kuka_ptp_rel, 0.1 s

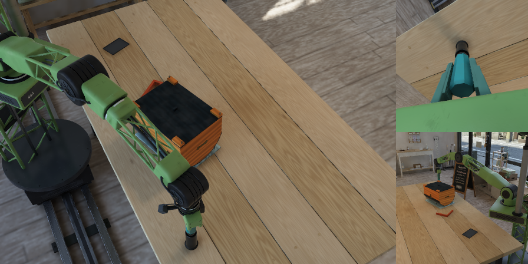R joints 18 64 46 1 70 117, 1095 -334 137, 0 0 -100, -71 70 0, 32. Torso joints 617. Base. Camera 1396 -870 1368, -28 57 -77, 90 44 -1

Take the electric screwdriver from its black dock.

PTP_REL {A1 0.00, A2 -0.24, A3 -0.26, A4 0.00, A5 0.49, A6 0.00}
GRIP(0.1)
